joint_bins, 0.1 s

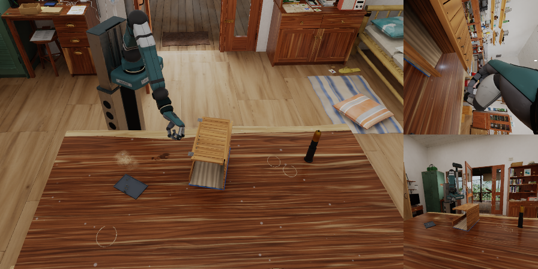R joints 35 32 115 -26 -46, 561 -362 229, 14 -62 -77, 99 2 17, 0, tips 18 40 106, 19 52 108, 6 43 72. Torso joints 666. Base. Camera 1177 -1239 1282, -34 64 -69, 88 48 1

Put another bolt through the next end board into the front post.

124 127 131 123 123 0 128 128 128 128 128 128 128 128 128 128 128 128 128
